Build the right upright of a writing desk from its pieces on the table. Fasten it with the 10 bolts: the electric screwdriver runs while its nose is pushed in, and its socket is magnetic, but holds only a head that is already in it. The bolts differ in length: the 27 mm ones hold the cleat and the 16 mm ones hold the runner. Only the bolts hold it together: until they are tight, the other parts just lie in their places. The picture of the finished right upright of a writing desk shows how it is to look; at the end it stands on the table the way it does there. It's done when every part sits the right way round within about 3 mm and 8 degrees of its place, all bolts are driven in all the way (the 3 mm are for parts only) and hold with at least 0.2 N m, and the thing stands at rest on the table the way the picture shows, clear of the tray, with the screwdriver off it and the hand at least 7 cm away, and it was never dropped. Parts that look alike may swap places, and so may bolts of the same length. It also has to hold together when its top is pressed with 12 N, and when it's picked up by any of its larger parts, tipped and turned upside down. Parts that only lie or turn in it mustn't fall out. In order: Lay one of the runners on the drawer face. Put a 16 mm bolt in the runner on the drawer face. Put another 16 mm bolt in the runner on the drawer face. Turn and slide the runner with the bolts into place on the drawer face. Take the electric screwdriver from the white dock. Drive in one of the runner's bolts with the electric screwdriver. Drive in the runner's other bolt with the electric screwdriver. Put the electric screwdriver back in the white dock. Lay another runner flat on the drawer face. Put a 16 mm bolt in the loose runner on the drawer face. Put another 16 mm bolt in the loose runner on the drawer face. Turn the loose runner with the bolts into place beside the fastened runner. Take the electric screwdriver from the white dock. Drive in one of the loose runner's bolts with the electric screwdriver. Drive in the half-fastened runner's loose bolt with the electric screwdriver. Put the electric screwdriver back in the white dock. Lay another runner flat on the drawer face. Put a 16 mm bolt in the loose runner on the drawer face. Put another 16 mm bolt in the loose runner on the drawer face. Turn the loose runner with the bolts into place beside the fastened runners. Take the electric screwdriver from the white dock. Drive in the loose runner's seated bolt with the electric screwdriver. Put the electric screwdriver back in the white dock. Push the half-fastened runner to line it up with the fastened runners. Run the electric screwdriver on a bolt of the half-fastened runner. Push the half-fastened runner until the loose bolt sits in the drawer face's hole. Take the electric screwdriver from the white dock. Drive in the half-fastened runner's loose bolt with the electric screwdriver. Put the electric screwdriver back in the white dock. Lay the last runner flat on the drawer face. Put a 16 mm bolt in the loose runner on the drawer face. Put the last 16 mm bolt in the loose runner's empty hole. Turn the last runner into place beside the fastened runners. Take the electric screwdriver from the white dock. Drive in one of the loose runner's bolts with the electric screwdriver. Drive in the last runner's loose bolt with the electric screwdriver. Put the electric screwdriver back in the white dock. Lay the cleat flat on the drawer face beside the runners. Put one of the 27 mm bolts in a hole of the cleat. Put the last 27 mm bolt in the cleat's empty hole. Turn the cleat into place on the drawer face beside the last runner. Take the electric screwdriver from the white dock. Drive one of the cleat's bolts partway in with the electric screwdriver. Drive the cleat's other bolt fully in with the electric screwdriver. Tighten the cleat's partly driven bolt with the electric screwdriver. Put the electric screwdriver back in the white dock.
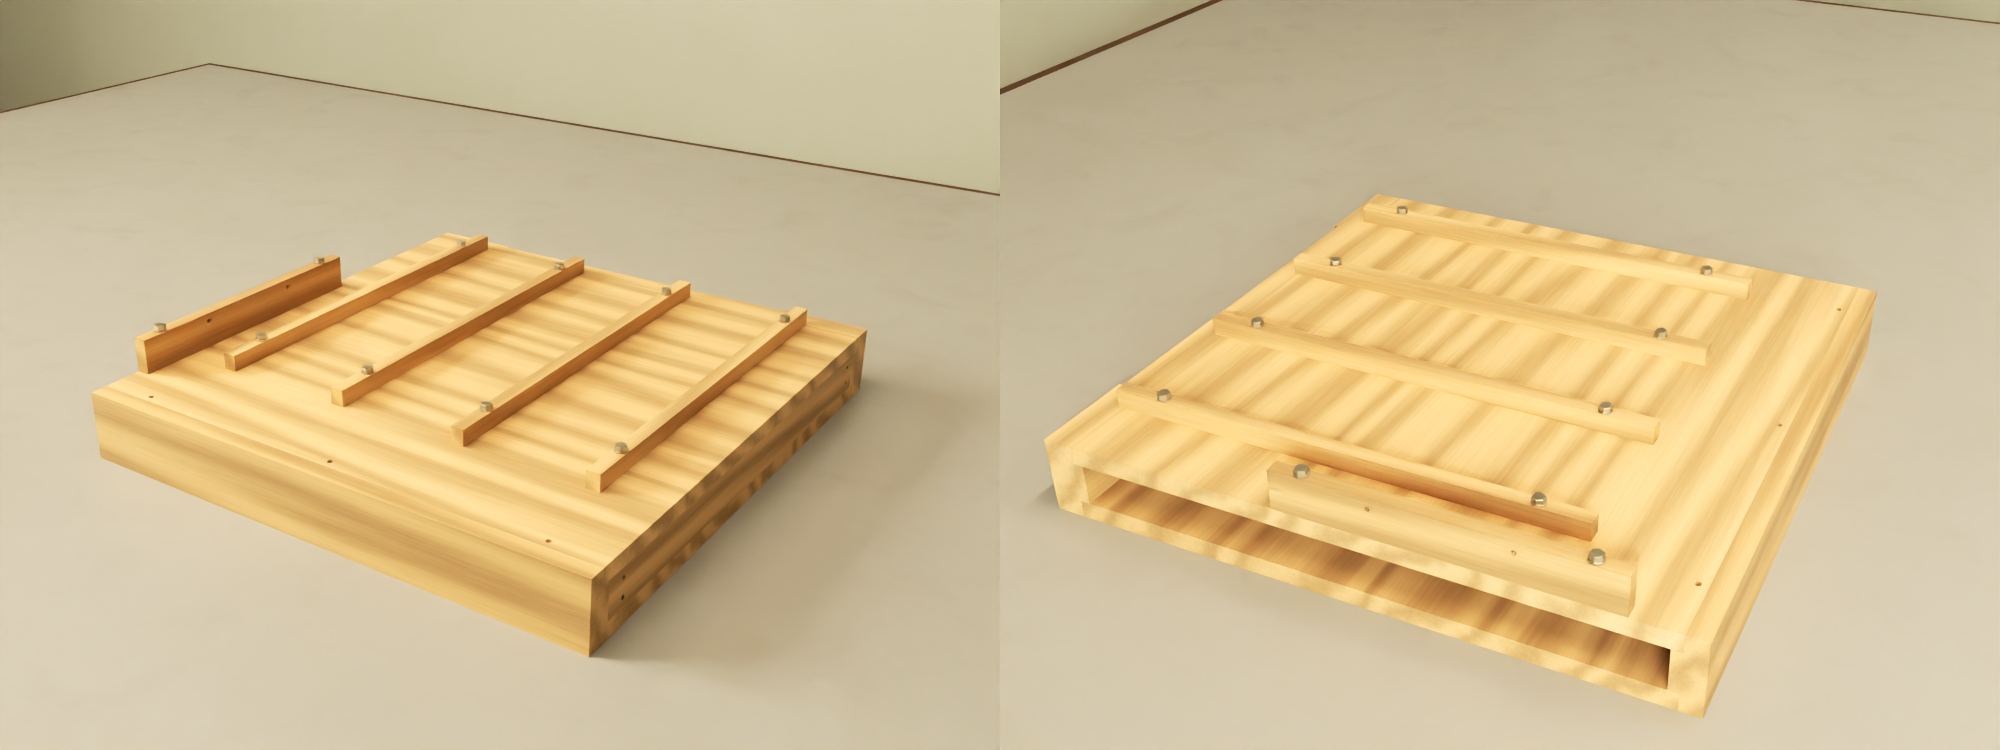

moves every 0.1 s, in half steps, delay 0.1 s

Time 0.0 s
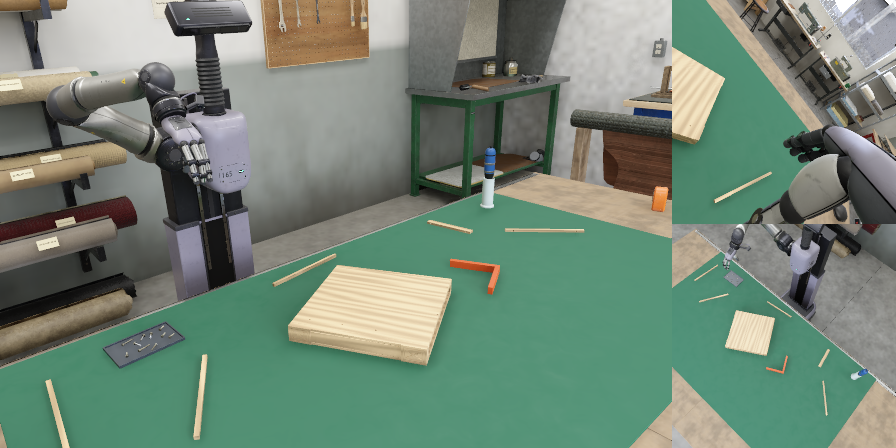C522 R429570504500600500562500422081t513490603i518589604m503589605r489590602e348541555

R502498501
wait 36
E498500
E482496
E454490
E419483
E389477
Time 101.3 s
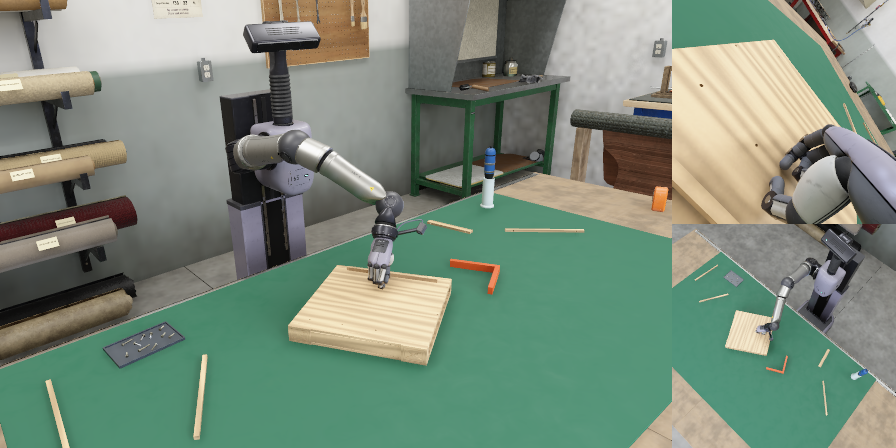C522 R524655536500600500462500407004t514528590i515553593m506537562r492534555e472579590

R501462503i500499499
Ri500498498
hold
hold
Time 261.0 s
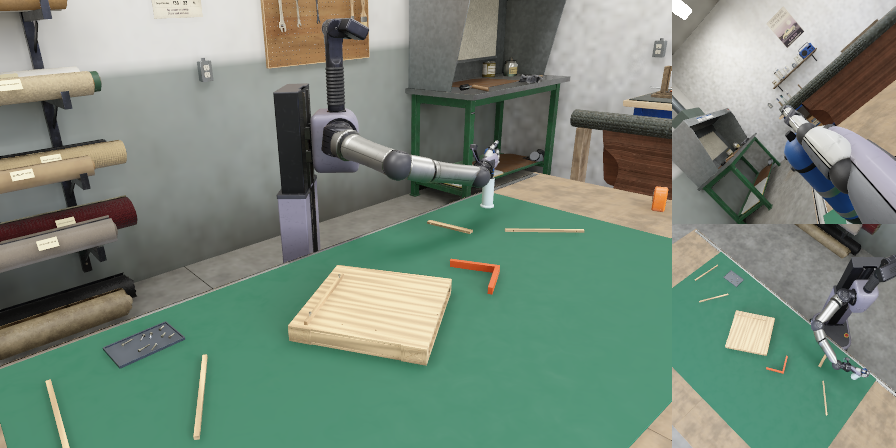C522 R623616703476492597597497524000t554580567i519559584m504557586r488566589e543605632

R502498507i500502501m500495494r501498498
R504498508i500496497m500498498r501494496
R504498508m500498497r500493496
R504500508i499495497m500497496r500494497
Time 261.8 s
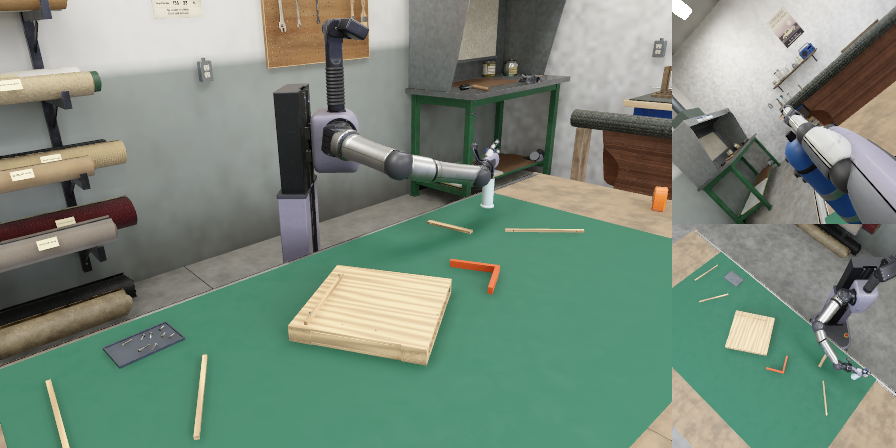C522 R624616705476492597597497524000t555580567i519555582m504550580r489554581e544606633

Ri500496496m501497495r501497497
Ri500496496m501497495r501497497
hold
Rm500497495r500497497
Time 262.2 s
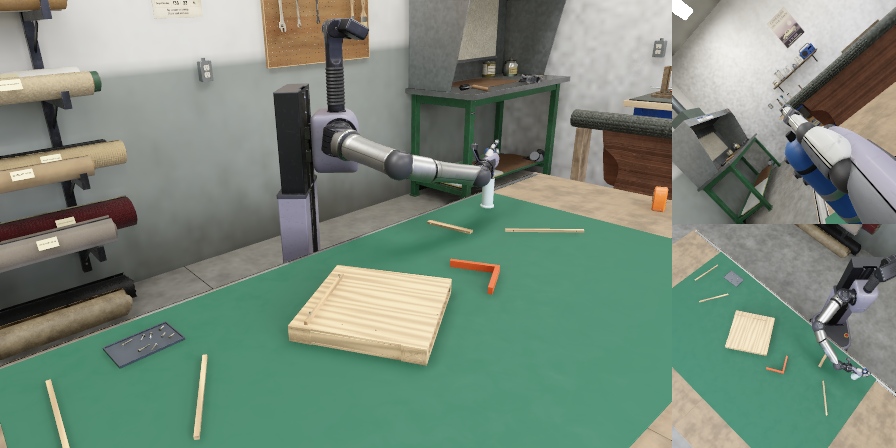C522 R624616705476492597597497524000t556580567i519553581m504549579r490551579e544606633

Ri500496497m501497496
Ri500497497
hold
Rm501498497
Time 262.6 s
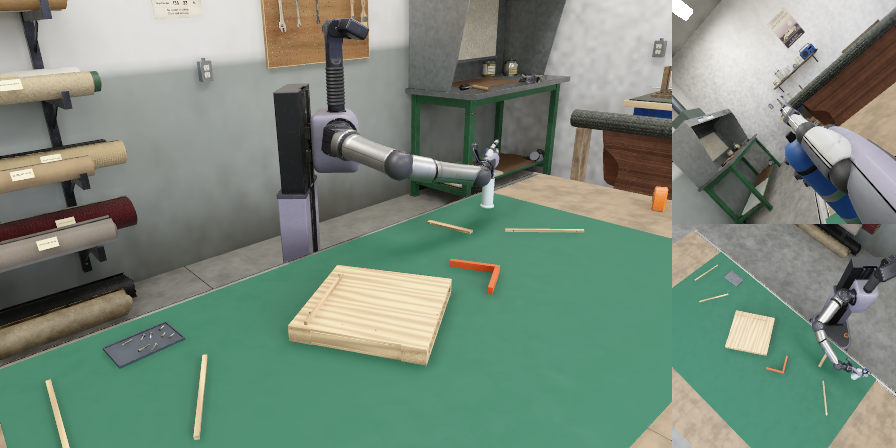C522 R624616705476492597597497524000t556580567i519552581m503548579r490550578e544606633

Ri500498498
hold
hold
hold
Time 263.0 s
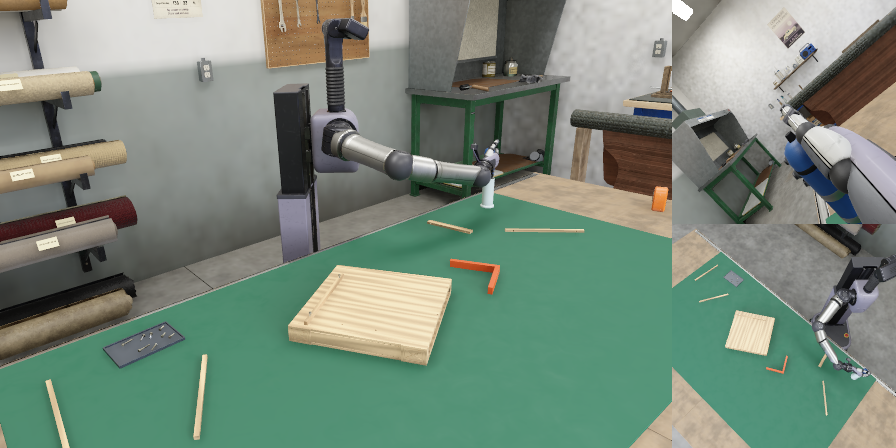C522 R624616705476491597597497524000t556580567i519552581m505548580r490550578e544606633

hold
Rr500498499
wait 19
R497498501
R497488501
R497472501
R497446501
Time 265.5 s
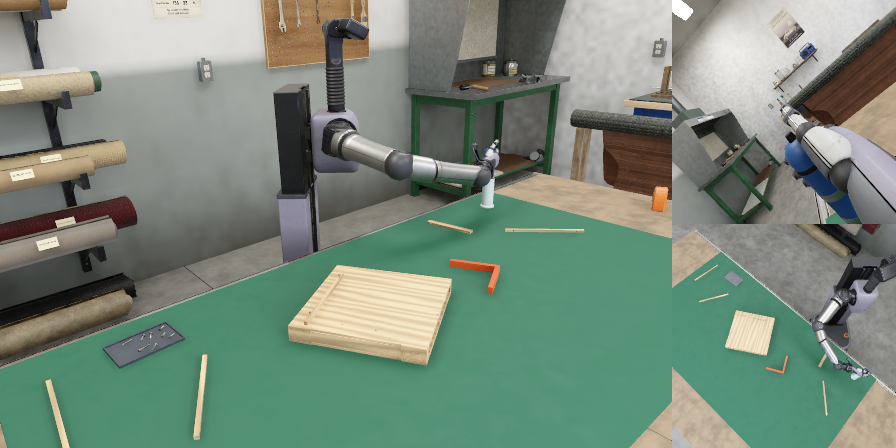C522 R624616705476492597597497524000t556580567i519552581m504547579r490550579e544606633

R496418501
R493402502r500499498
R495396503r500499498
R496398501
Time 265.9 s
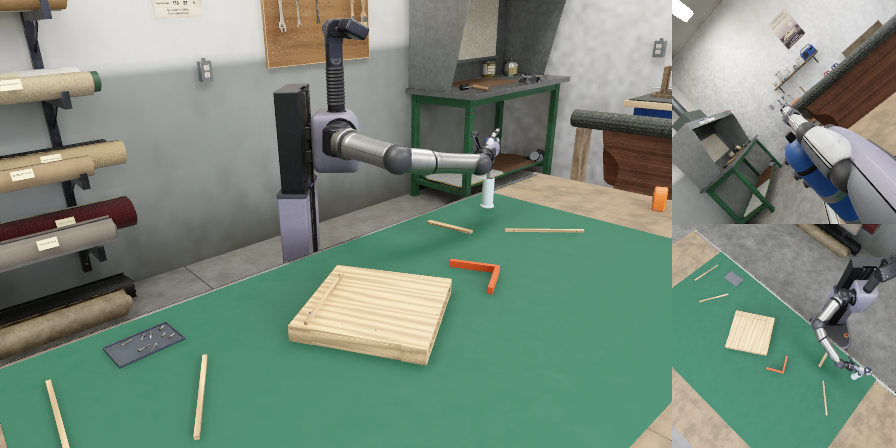C522 R624605705476491597597497524000t556580567i519552581m504546579r490549578e543601632

R497400501
R497410501e494464498
R497424501
R499448502
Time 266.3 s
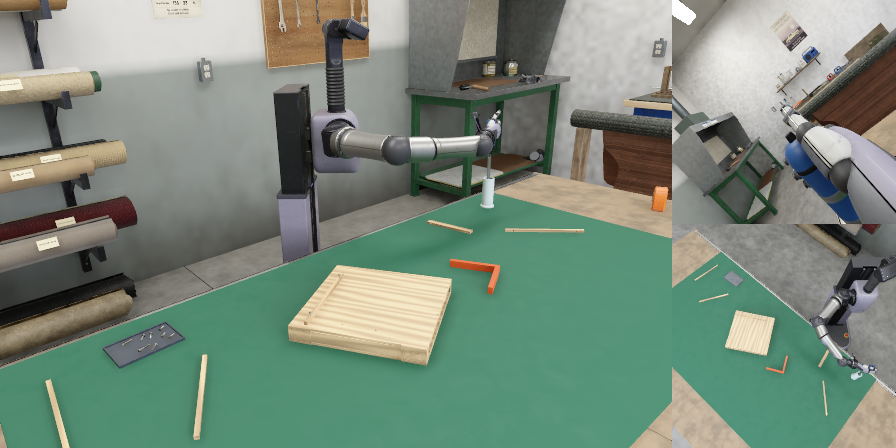C522 R624590704476491597597497524000t556580567i519552581m504546579r490548578e542594631

R499468502m500499497r500499499
R499484504498500499500
hold
R497496503r500499498
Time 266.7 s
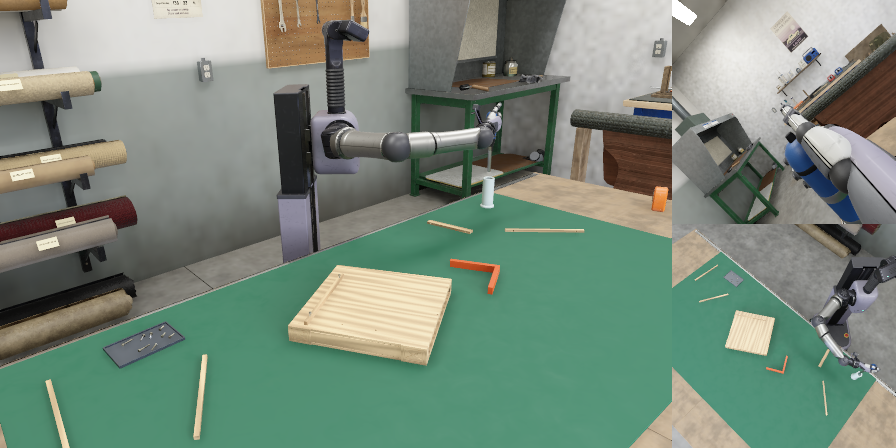C522 R624585704476492597597497524000t556580567i519552581m505546579r490548578e542591631

Rm499499497
hold
hold
Ri499498498r500499499
hold
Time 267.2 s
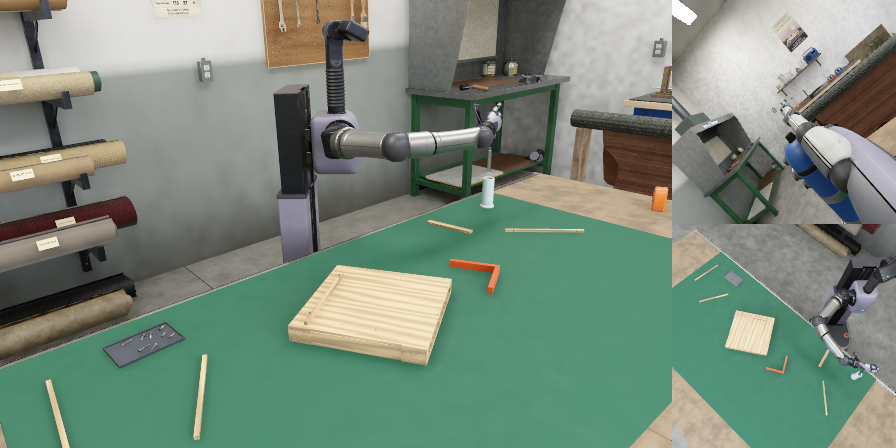C522 R624585704476492597597497524000t556580567i519551581m505546579r490548577e542591631

Rm500499497
Rm500499497r500499498
hold
hold
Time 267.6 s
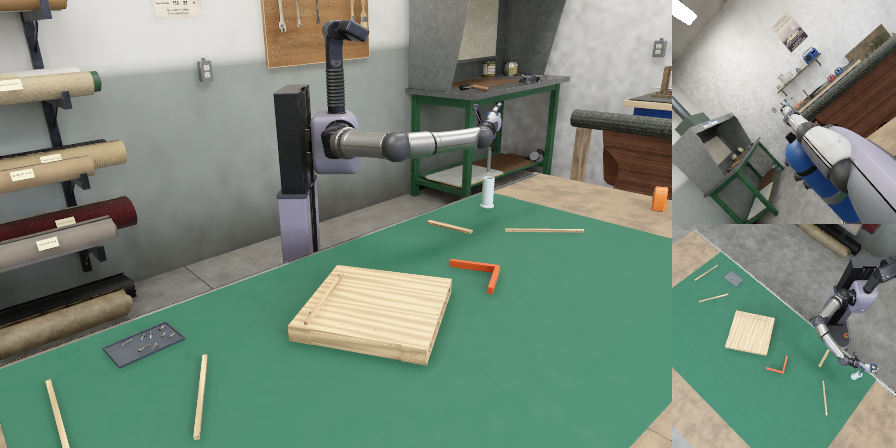C522 R624585704476492597597497524000t556580567i518551581m504545579r490547577e542591631

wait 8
E497500
E482501
E456503
E424504
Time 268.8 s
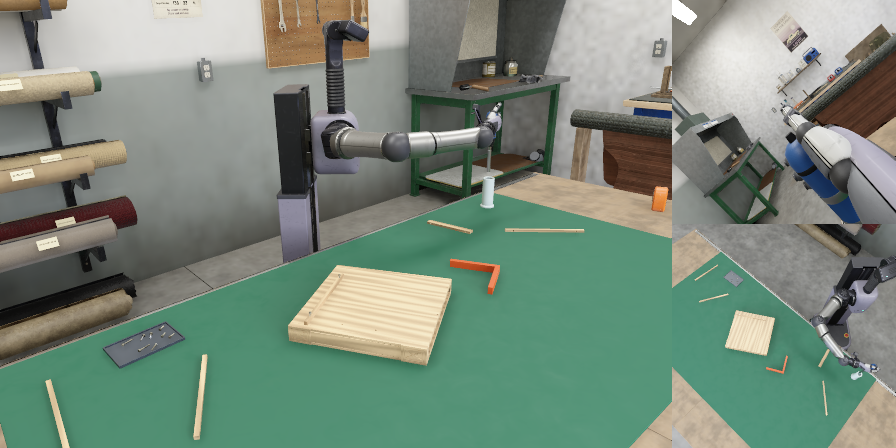C522 R624585704476492597597497524000t556580567i518551581m504545579r490547577e542591631

E394506
E369507
E351508
E342508
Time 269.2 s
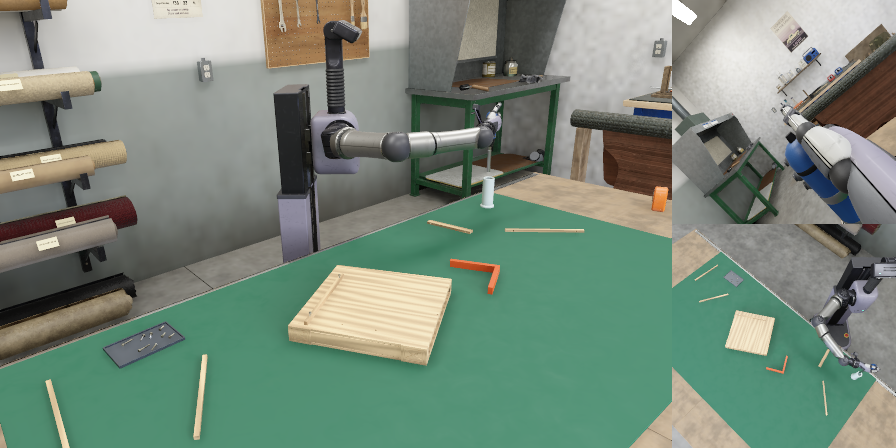C522 R624585704476492597597497524000t556580567i518551581m504545579r490547577e542591631

E343508
E353508
E372507
R497498503499500499500 E399505
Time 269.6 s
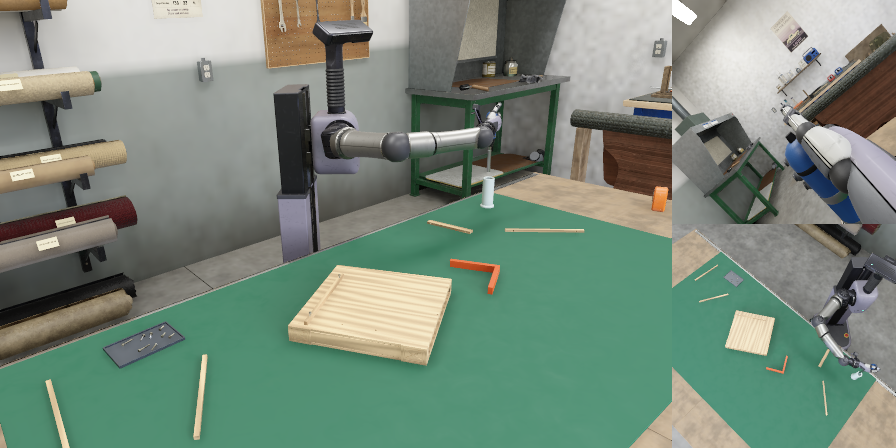C522 R624585704476492597597497524000t556580567i518551581m504545579r490547577e542591631

E432503
hold
hold
hold
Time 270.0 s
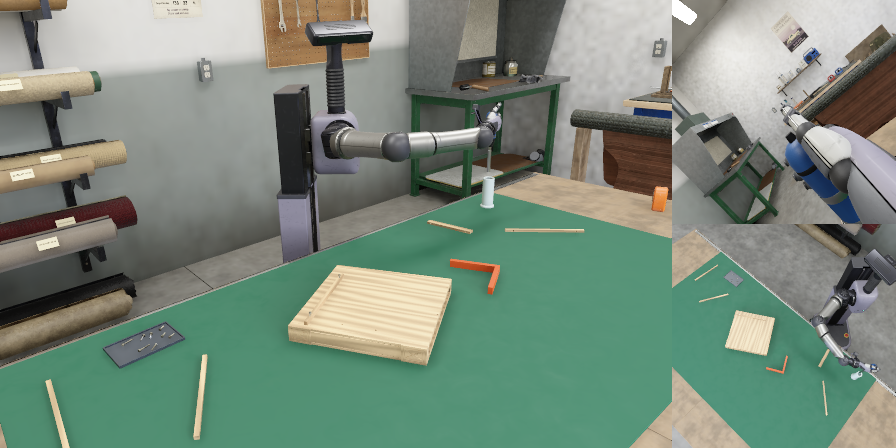C522 R624585704476492597597497524000t556580567i518551581m504545579r490547577e542591631

hold
hold
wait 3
B497496500
B492490500
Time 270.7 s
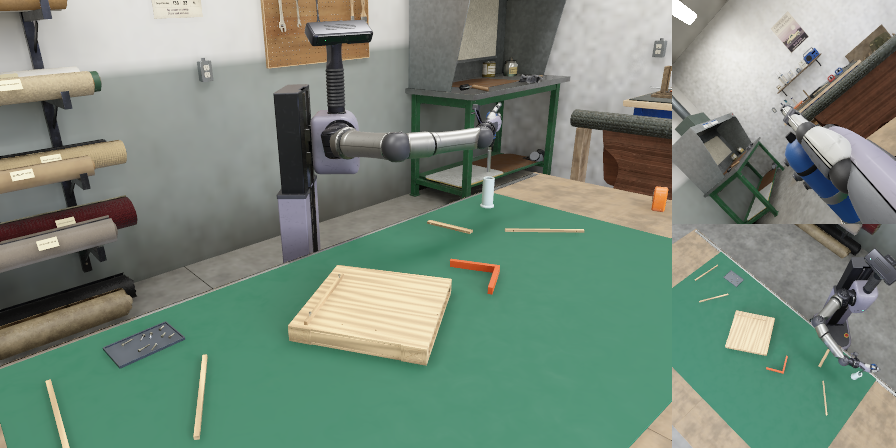C522 R624585704476492597597497524000t556580567i518551581m504545579r490547577e542591631

B486483500
B481476500
B476470500
B472464500
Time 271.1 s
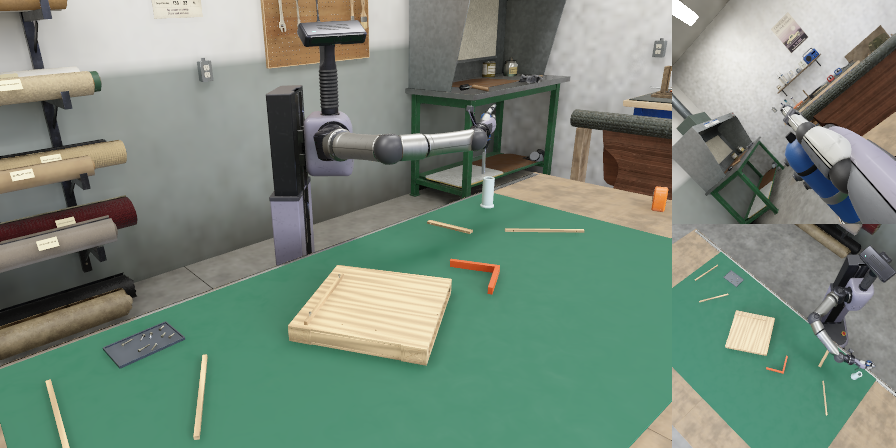C522 R616585697476492597597497524000t556580567i518551581m504545579r490547577e536591625

B468459500
R497496501 B464455500
B461451500
B459448501
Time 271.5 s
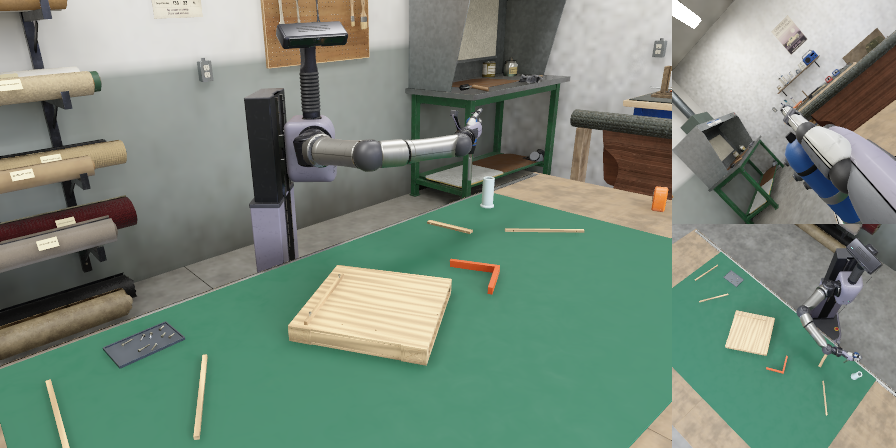C522 R600585680476492597597497524000t556580567i518551581m504545579r490547577e520591609

B457446501
B456445500
B457445500
B458446500
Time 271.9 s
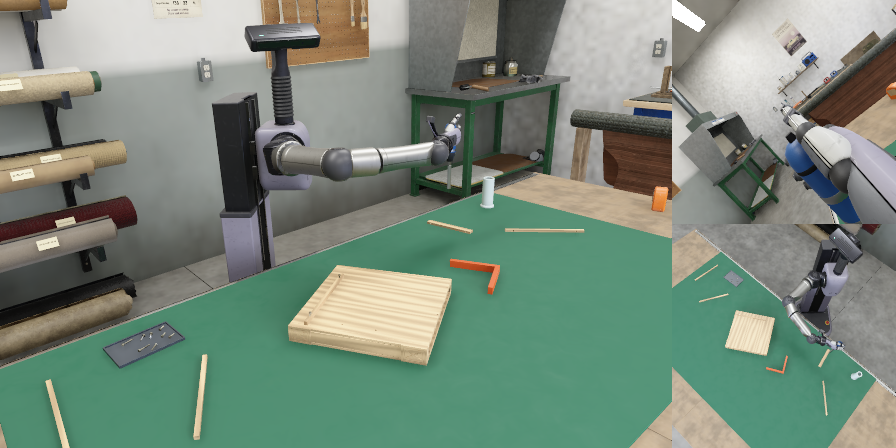C522 R578585659476492597597497524000t556580567i518551581m504545579r490547577e499591589

B459448500
B460451500
B463455500
B467459500
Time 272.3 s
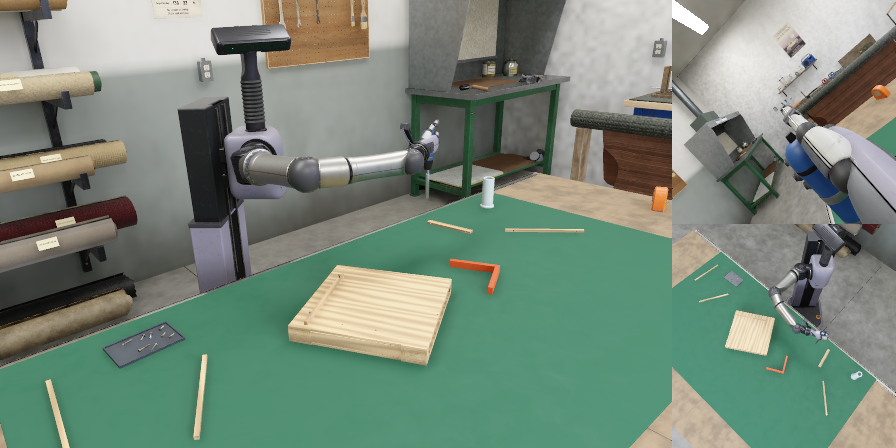C522 R558585639476492597597497524000t556580567i518551581m504545579r490547577e479591568

B472463500
B476469500
B481476500
B486483500
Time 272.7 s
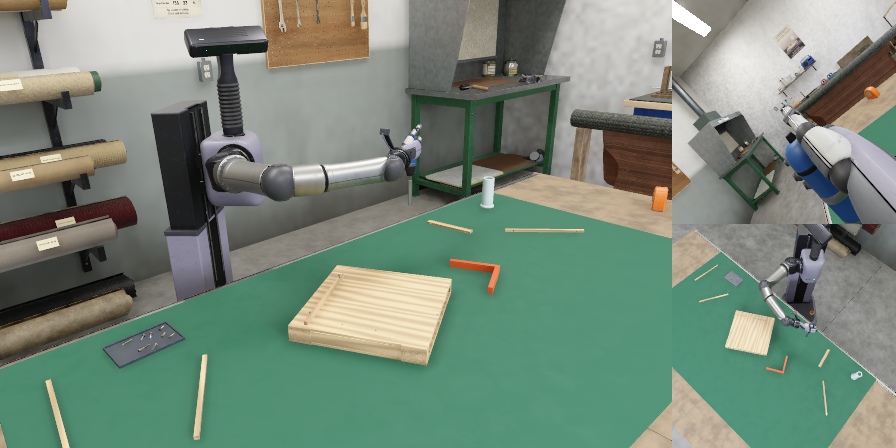C522 R545585625476492597597497524000t556580567i518551581m504545579r490547577e464591554

B491489500
hold
hold
hold
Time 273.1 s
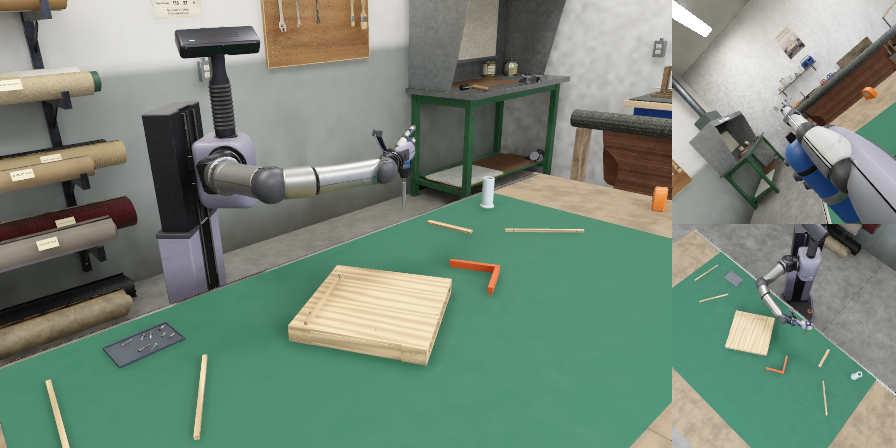C522 R541585622476492597597497524000t556580567i518551581m504545579r490547577e459591549

hold
hold
hold
hold
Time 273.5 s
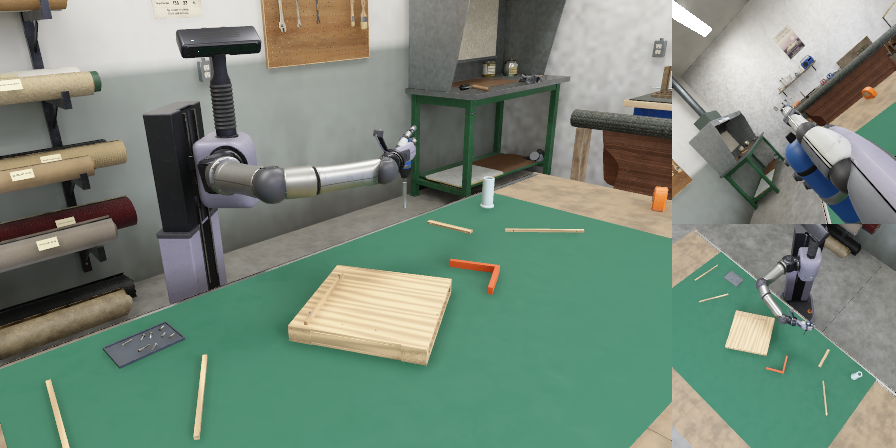C522 R541585622476492597597497524000t556580567i518551581m504545579r490547577e459591549

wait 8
R493496492
R483496475498504499500
R469496446500508500500
R455494416500512500500
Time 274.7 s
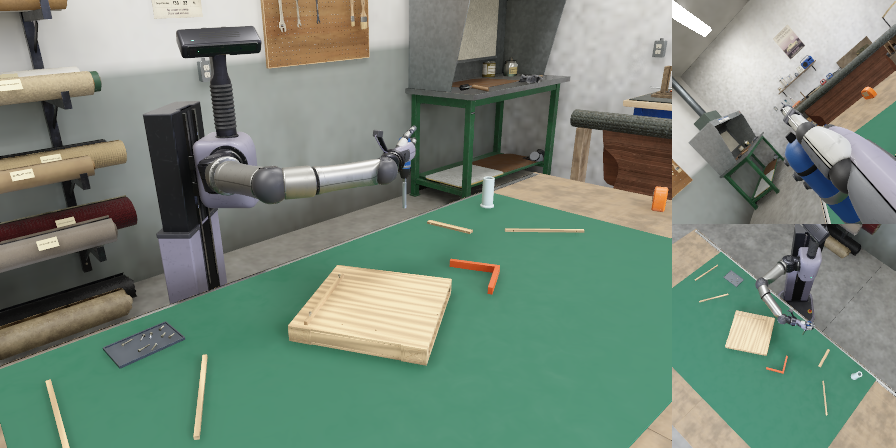C522 R541585621476492597597497524000t556580567i518551581m504545579r490547577e458591548

R443494393500514500500
R438494381500516500500
R433496377500516500500
R432494374501516498500
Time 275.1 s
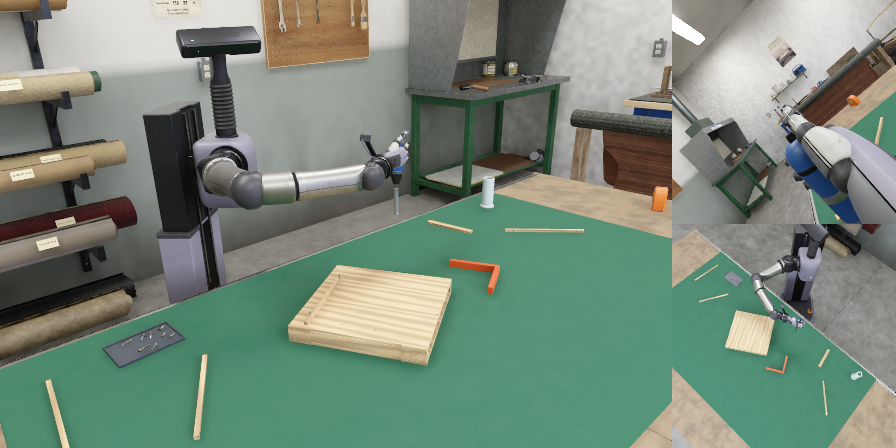C522 R534585606484491598599498516000t556580567i518551581m504545579r490547577e446592541

R429496371501516498500
R432498370500516500500
R432500370498516499500
R433498373500516500500
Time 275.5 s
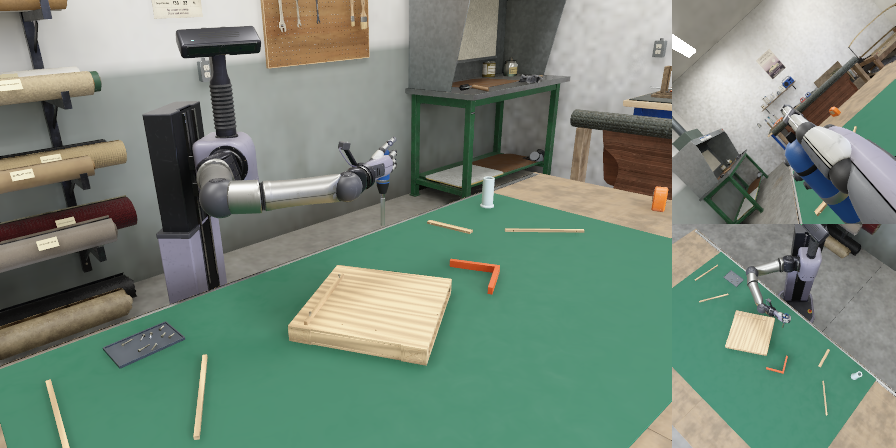C522 R523584585493490599600497507000t556580567i518551581m504545578r490547577e429594535

R433498373500516500500
R435496373500516500500
R434498375500516500500
R434496375500516500500
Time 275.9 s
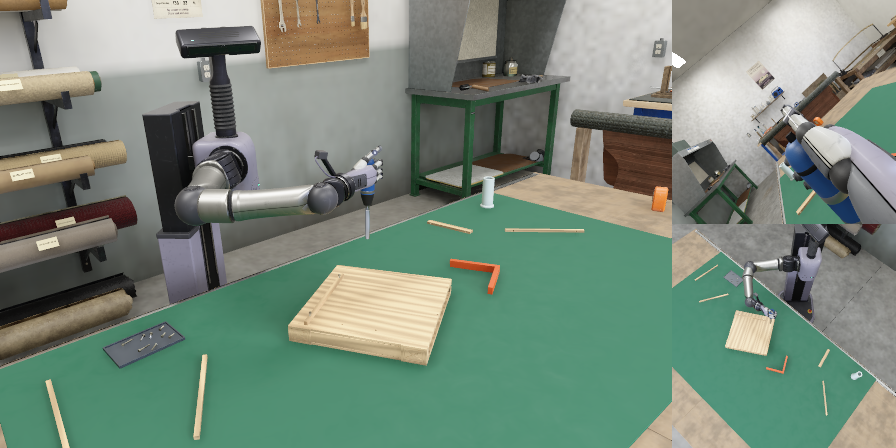C522 R513585565502490599600497498000t556580567i518551581m504545578r490547577e416597534

R434496375500516500500
R435496378500516500500
R437498379500516500500
R437498377500518500500
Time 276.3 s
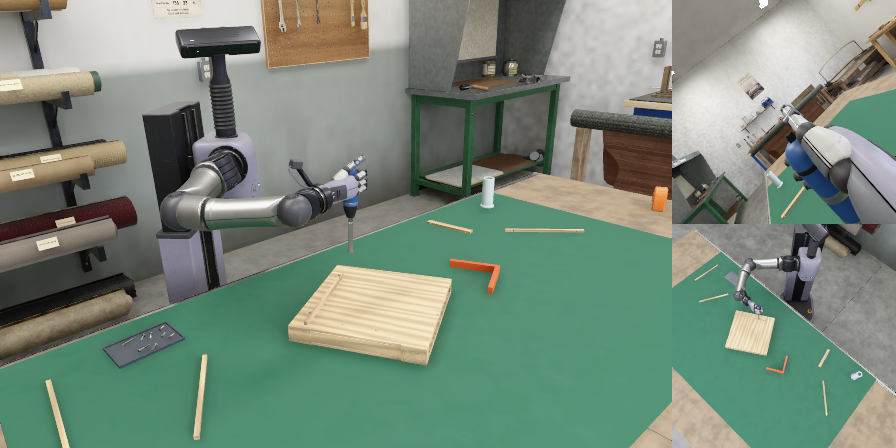C522 R504584545511489599599498488000t556580567i518551581m504545578r490547577e408600534

R438500375500518500500
R438500375498518499500
R441510383500516500500
R449530400500514500500
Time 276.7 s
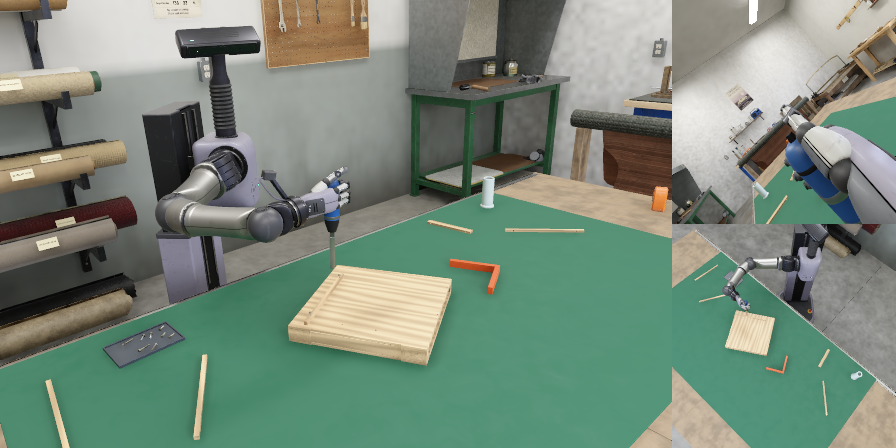C522 R494585524521489597598498479000t556580567i518551581m504545578r490547577e405601534

R460552424
R475564453498506499500i500498497
R488562479r500499499
R494552495m500499497
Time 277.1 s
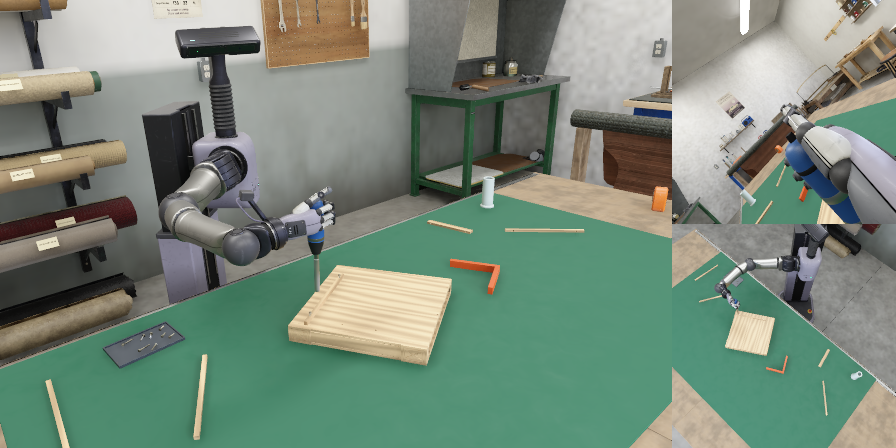C522 R487591510527488596596498473000t556580567i518551581m504545578r490547577e408601534

R497536501
R500520504
Rr500499498
R500502504
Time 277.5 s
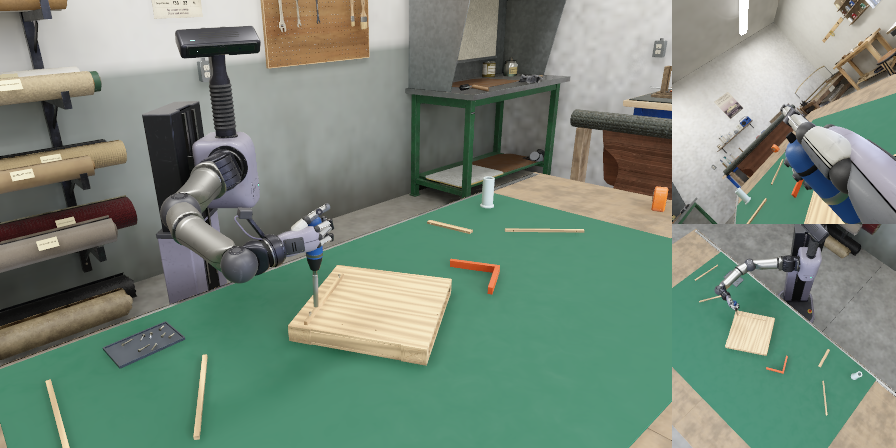C522 R487599509528489595596497472000t556580567i518550580m504545578r490547577e408601534

Rm500499497
hold
hold
R501500503
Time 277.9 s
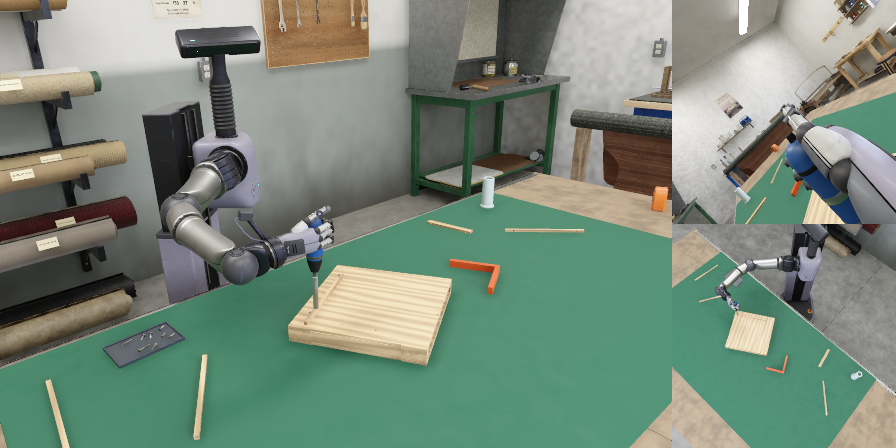C522 R487599509528489595596497472000t556580567i518550580m504545578r489546577e408601534

R501516503
R499534502
R499540502
R499534502
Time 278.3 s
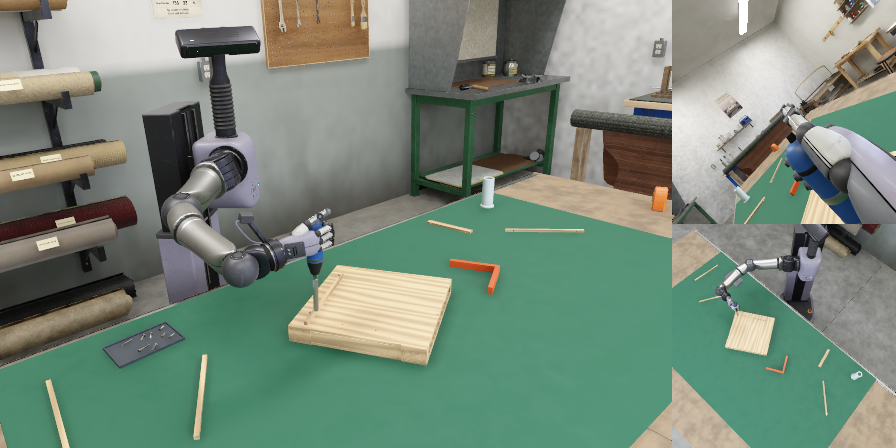C522 R487602509528489595596497472000t556580567i518550580m504545578r489546577e409601534

R499522502
hold
hold
hold
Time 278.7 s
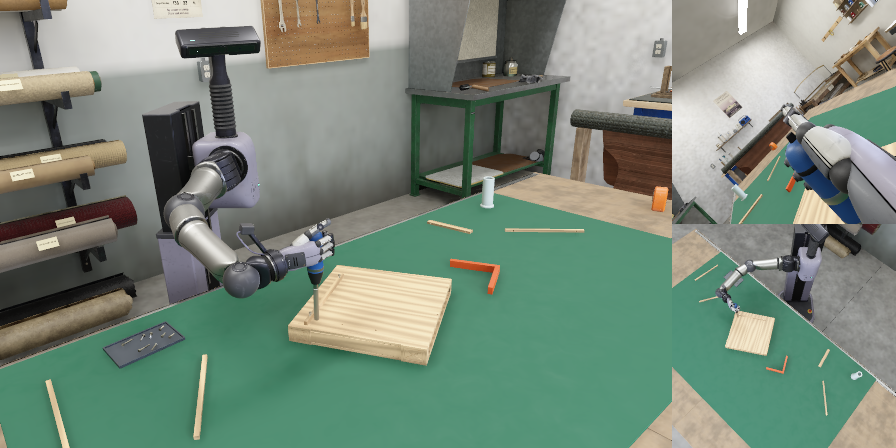C522 R487606509528489595596497472000t555580567i518550580m504545578r489546577e410601534

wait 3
R500498504
R501504503
R499510502e504510500
R499514502
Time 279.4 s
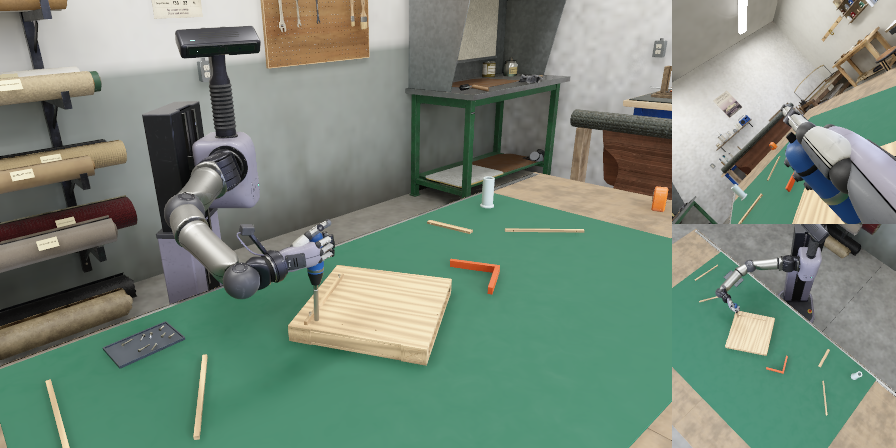C522 R487607509528489595596497472000t555580567i518550580m504545578r489546577e411601534

R498514504e500520500
R501496503e502498501
hold
hold
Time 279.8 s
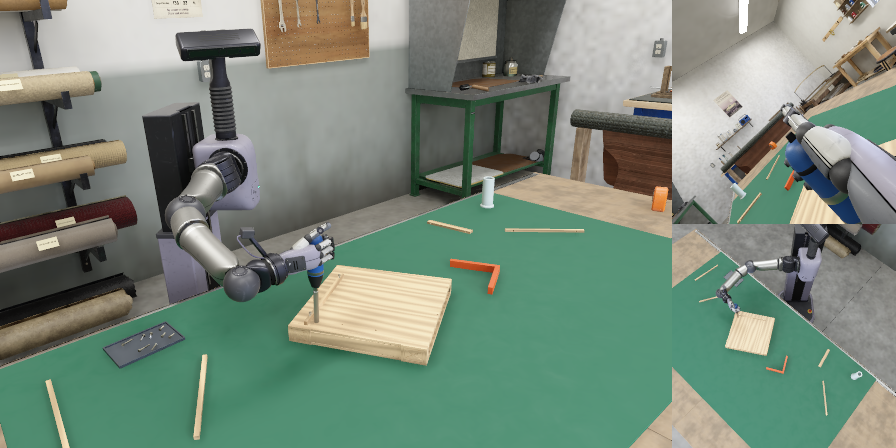C522 R487608509527489596596497472000t556580567i518550580m504545578r489546577e411603534

hold
R498496504
hold
hold
hold
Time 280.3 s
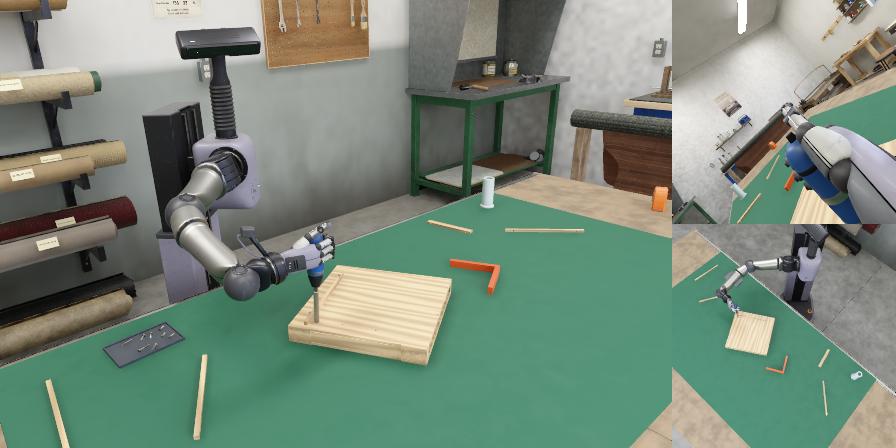C522 R487608509528489595596497472000t556580567i518550580m504545578r489546577e411602534

hold
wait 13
R500482504
R498460504
R490448508499500497500
